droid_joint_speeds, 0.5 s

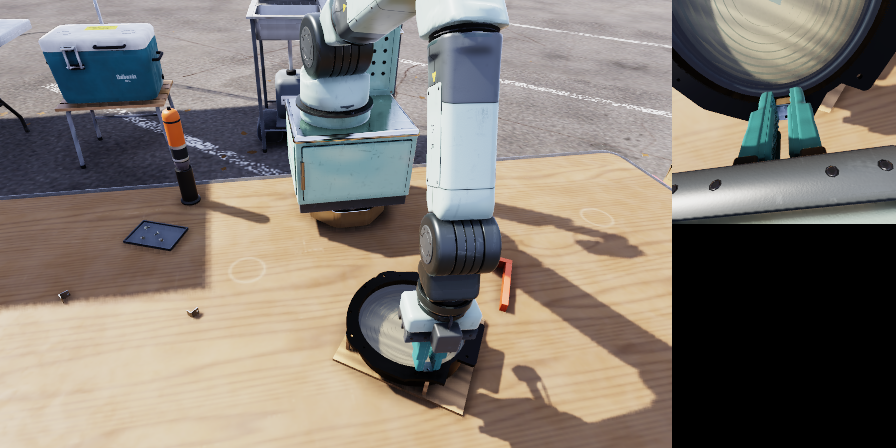R joints -12 54 -8 98 14 28 1, 499 19 71, 0 0 -100, 11 99 0, 14. Camera 814 -186 591, -77 16 -62, 18 98 2

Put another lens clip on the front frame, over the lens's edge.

[0.00, 0.03, 0.01, -0.01, 0.00, -0.02, 0.00, 0.89]
